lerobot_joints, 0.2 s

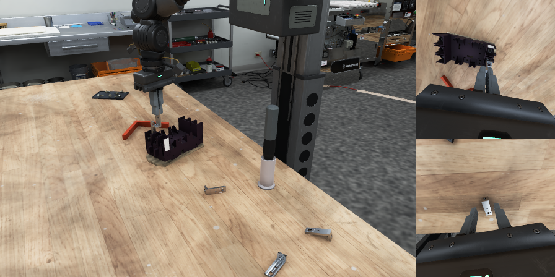R joints 81 70 -115 101 -58 -9 -72, 392 -510 59, 0 0 -100, 18 -98 -1, 37. L joints 98 21 -121 78 -64 14 80, 600 230 167, -1 0 -100, 93 37 -2, 4. Torso joints 783. Base. Camera 889 1140 540, -40 -80 -44, -89 45 -1
{"right_j1.pos": 81.2, "right_j2.pos": 70.0, "right_j3.pos": -115.0, "right_j4.pos": 100.9, "right_j5.pos": -57.6, "right_j6.pos": -8.6, "right_j7.pos": -71.6, "right_grip.pos": 34, "left_j1.pos": 98.2, "left_j2.pos": 20.8, "left_j3.pos": -121.0, "left_j4.pos": 77.9, "left_j5.pos": -64.0, "left_j6.pos": 13.9, "left_j7.pos": 79.7, "left_grip.pos": 4, "t1.pos": 782.7, "forward.pos": 0.0, "left.pos": 0.0, "turn_left.pos": 0.0}

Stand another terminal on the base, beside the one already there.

{"right_j1.pos": 81.1, "right_j2.pos": 70.2, "right_j3.pos": -115.0, "right_j4.pos": 101.3, "right_j5.pos": -57.3, "right_j6.pos": -9.3, "right_j7.pos": -71.5, "right_grip.pos": 31, "left_j1.pos": 96.7, "left_j2.pos": 20.8, "left_j3.pos": -121.0, "left_j4.pos": 77.9, "left_j5.pos": -62.9, "left_j6.pos": 11.9, "left_j7.pos": 80.0, "left_grip.pos": 0, "t1.pos": 782.8, "forward.pos": 0.0, "left.pos": 0.0, "turn_left.pos": 0.0}
